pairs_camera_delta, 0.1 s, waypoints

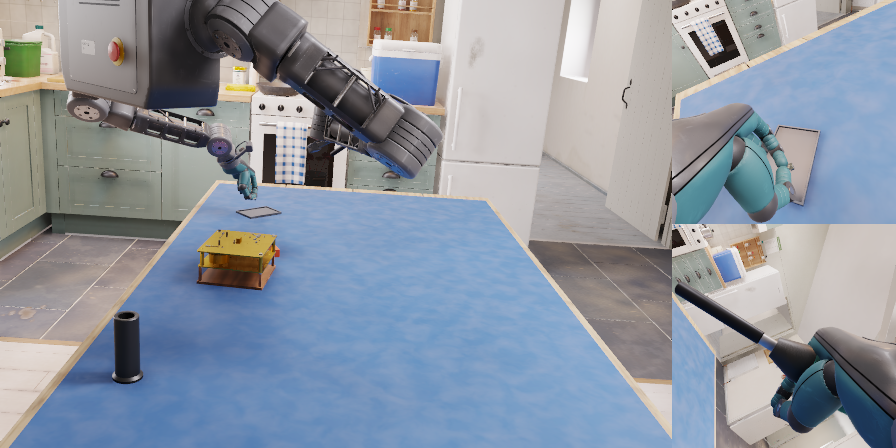R 121 -191 1647, 68 52 51, 15 -79 60, 0, tips 12 34 122, 19 38 120, 6 42 76, -10 38 73. L -246 -67 2024, 22 96 15, -19 19 -96, 0, tips 18 -38 106, 19 -52 108, 6 -44 64, -10 -43 57. Base. Camera 567, 6 -96 -28

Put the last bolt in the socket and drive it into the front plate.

R: position x=-6 y=+7 z=+7 rotation rx=+0.5 ry=+0.6 rz=-0.6 thumb thumb_x=+18 thumb_y=+36 thumb_z=-19 index index_x=+5 index_y=-22 index_z=-16 middle middle_x=+0 middle_y=+1 middle_z=-4 ring ring_x=+0 ring_y=+3 ring_z=-8 | L: position x=+7 y=-13 z=-13 rotation rx=+1.3 ry=-0.5 rz=+0.1 thumb thumb_x=+0 thumb_y=-4 thumb_z=-2 index index_x=+0 index_y=+3 index_z=-2 middle middle_x=+0 middle_y=+0 middle_z=+0 ring ring_x=+0 ring_y=+1 ring_z=+1 | base forward=+0 left=+0 turn_left=+0.0
